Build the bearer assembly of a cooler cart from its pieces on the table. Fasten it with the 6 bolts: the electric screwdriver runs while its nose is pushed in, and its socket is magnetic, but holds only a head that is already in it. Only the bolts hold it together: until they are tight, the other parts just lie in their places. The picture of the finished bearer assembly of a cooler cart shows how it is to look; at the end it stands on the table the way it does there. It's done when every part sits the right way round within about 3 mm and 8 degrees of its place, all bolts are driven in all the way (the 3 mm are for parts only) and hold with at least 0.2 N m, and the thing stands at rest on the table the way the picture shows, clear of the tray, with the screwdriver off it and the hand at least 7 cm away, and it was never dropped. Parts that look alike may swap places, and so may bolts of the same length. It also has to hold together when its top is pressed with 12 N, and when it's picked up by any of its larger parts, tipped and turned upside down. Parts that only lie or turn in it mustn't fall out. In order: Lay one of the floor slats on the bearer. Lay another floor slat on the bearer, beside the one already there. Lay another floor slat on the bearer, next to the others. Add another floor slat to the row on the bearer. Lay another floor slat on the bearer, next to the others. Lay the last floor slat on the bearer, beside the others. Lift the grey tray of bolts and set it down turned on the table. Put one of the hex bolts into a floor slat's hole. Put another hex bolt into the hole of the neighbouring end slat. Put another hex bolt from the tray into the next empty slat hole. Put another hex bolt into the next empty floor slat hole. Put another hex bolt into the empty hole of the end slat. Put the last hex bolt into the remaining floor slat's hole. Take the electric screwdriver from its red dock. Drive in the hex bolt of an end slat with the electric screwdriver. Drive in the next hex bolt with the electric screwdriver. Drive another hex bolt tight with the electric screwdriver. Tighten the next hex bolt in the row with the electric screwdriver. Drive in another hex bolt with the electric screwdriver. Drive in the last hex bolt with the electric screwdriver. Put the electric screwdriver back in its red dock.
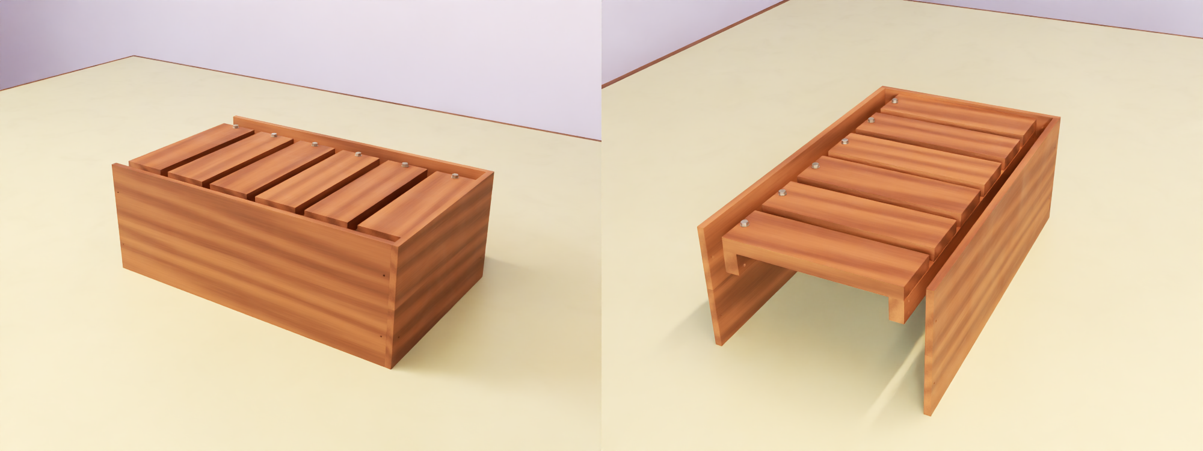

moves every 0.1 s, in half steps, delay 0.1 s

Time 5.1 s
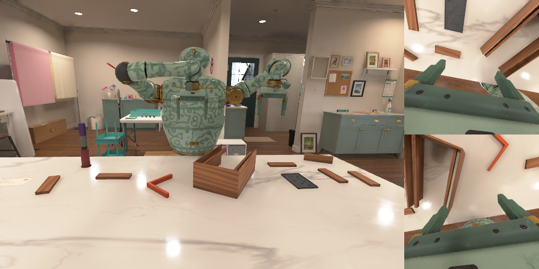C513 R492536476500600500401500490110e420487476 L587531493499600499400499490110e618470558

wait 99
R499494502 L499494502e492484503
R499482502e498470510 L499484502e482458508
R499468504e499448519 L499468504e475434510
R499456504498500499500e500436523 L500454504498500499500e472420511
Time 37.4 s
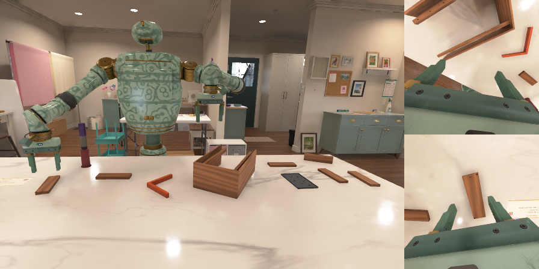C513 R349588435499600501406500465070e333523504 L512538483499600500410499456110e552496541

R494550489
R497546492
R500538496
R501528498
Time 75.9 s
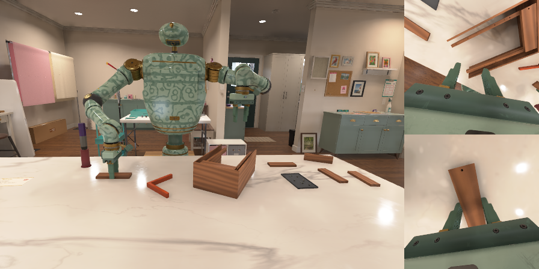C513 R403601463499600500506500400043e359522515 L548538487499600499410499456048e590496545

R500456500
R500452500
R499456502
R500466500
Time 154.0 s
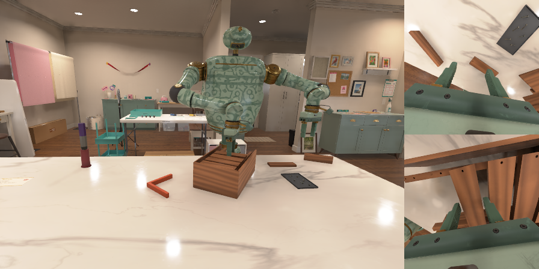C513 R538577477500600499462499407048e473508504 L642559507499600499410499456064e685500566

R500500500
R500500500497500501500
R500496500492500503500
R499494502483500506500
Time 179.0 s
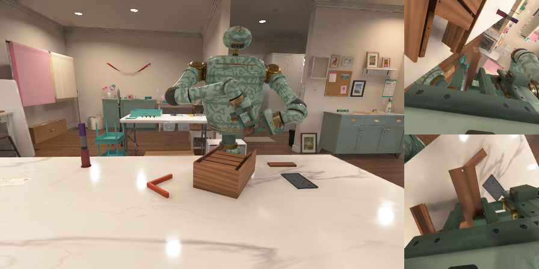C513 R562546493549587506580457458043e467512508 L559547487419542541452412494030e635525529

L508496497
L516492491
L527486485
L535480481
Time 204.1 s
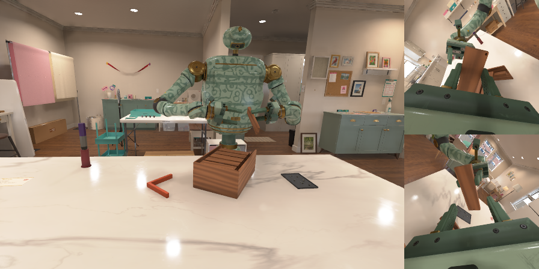C513 R551533491599508510512416447066e448531539 L564532499401508492502584555043e643547569

R509490504494500487500 L488482498490500513500
hold
hold
hold
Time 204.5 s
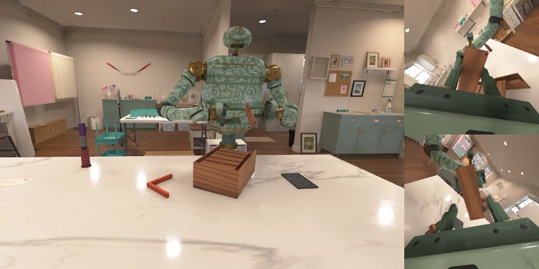C513 R552532492599500510505413450066e450533540 L561528499400499491495587550043e640548569

hold
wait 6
R504500501
R510500502
R521498502501500503500
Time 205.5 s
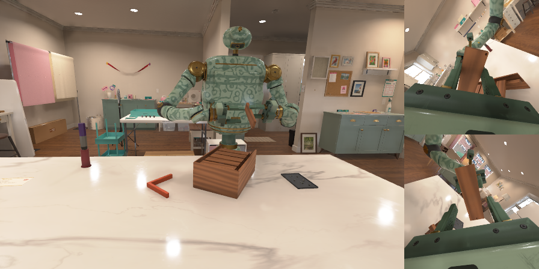C513 R553532492599500510505413450066e450534540 L561528499400499491495587550043e640548569

R531498503
R535498505501500503500
R532498506
R525498503499500502500
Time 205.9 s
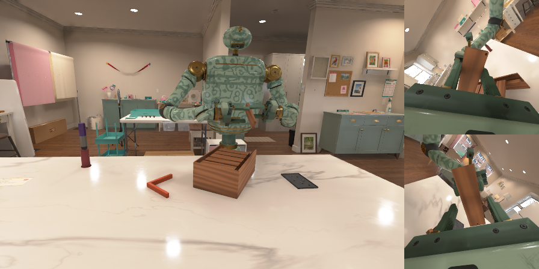C513 R561531493599502510507414449066e454535537 L561528499400499491495587550043e640548569

R516500502
R510500502
hold
hold
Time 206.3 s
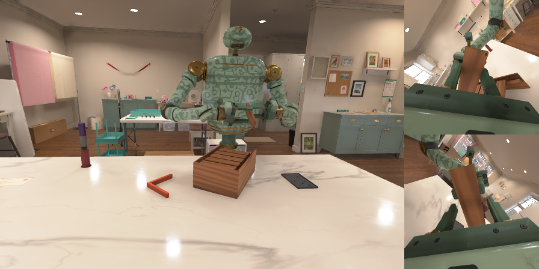C513 R562531493599502510507414450066e455535537 L561528499400499491495587550043e640548569

R499500502500500500460
R499500502500500500460
R500500500500500500460
R500500500500500500490
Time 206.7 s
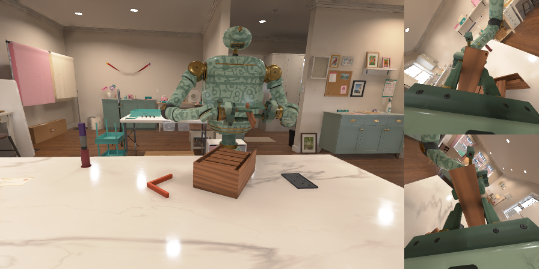C513 R562532493599502511507414450043e455535537 L561529498400499491495587550043e640548570

R500500500500500500490
R500500500500500500490
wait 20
L499498502498502499521
hold
R499498502 L500500500500500500500
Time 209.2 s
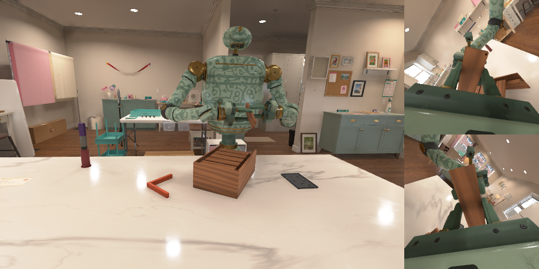C513 R562532493599502511507414450043e456535537 L561528499400500492496587549064e640548569

hold
L506500502
L518498503
L531498503
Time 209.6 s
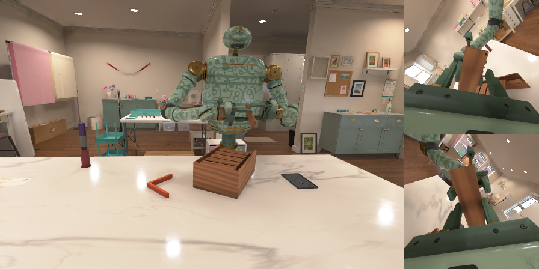C513 R562532493599502511507414450043e455535537 L562528499400500491495587550064e641547570

L537498504
L535500503
R494500500497500501500 L525500503
R489504500494500504500 L516500502
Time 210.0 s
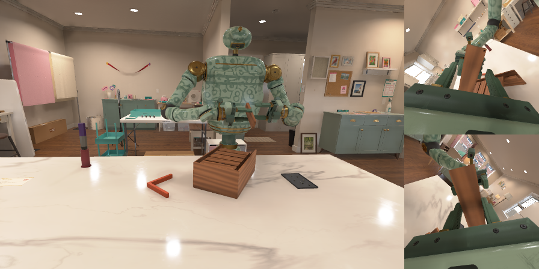C513 R562532493599502511507414450043e455535537 L570528499400500491495587550064e646546572

R485510501487498510500 L520500503499500497500
R486516503478496517500 L530506505499500491500
R486526508466494526500 L543512506500502483500
R490532509457492533500 L552518505501502475500
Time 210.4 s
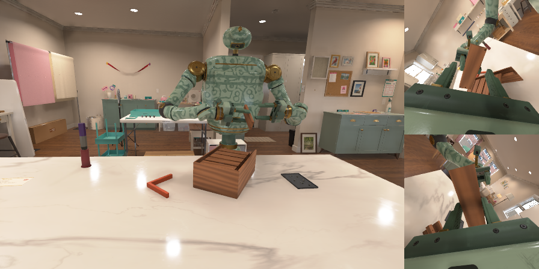C513 R559535493598513511517409461043e452531535 L575529500400504491499587549064e651543573

R493538508453488538500 L561526504500500466500
R495540509450482541500 L567534504500500457500
R494542510451478543500 L571538506499502452500
R492542510451476543500 L574540507500504451500
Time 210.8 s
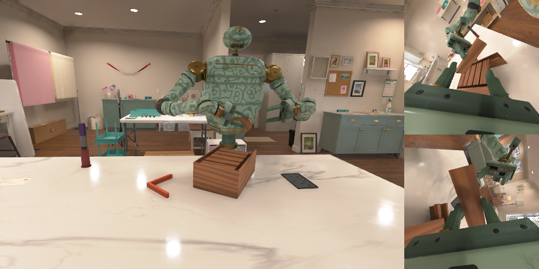C513 R558543495589544511544410497043e450526529 L588535501405531492523584549064e665534573

R490542509453472544500 L576538508501504449500
R488540508457468544500 L574538507501502449500
R487538510461464545500 L574538507501502449500
R489536511464460544500 L576536508501504449500
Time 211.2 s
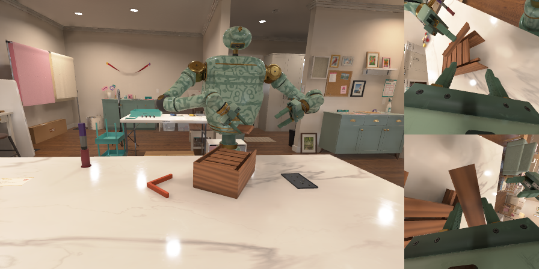C513 R555552496568573509566434536043e454521521 L604543502423563494553570549064e675522572

R488536508467458545500 L578534509502506449500e524462492
R487536510470456544500 L579534507502506449500
R487534510474454544500 L577534506502504449500
R487534510478454545500 L579532507502504449500
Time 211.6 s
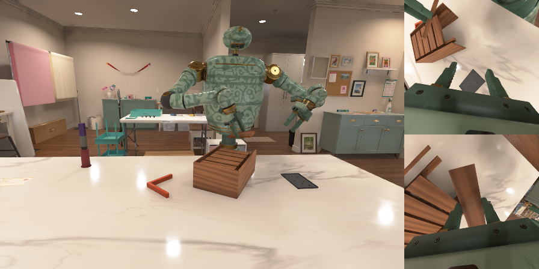C513 R553560498539592506564469570043e464516512 L621551504451587497576545547064e680514570

R488534508483456543500 L579530507502506449500
R491530507487462538500 L574526507503506454500
R492526505492470531500 L564522507503504458500
R494520504496478522500 L550518504502502467500
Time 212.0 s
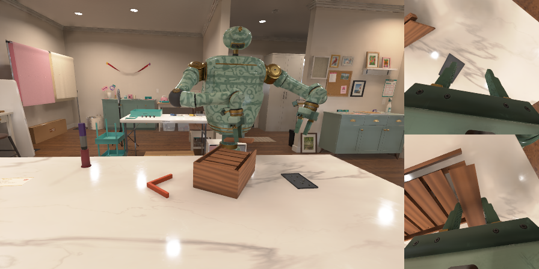C513 R551567500508600502545495589043e476513506 L637557505484599500588515545064e681510569

R497514503498488512500 L533514502500502477500
R497510503499494504500 L521508502501502485500
R499504502 L509502504
hold
